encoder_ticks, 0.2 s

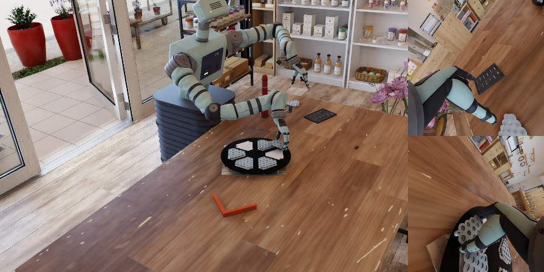R joints 64 28 -39 75 61 -129 116, 629 -194 49, -13 -13 -98, 79 -61 -3, 70, tips 13 -1 105, 18 83 106, 3 81 105. L joints 63 85 -52 125 80 -71 75, 504 262 146, 0 0 -100, -98 17 0, 61, tips 13 11 103, 13 -89 104, 5 -36 62. Torso joints 184. Base. Camera 1378 -1670 1007, -55 68 -48, 80 60 -7
2780,2361,1601,2901,2744,584,3372,70,13,-1,105,18,83,106,3,81,105,2765,3017,1452,3471,2953,1237,2896,61,13,11,103,13,-89,104,5,-36,62,184,0,0,2048

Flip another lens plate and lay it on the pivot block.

2764,2393,1610,2933,2727,623,3364,68,13,1,105,18,83,106,4,80,105,2765,3016,1452,3470,2953,1237,2896,61,13,11,104,13,-88,104,5,-36,62,184,0,0,2048
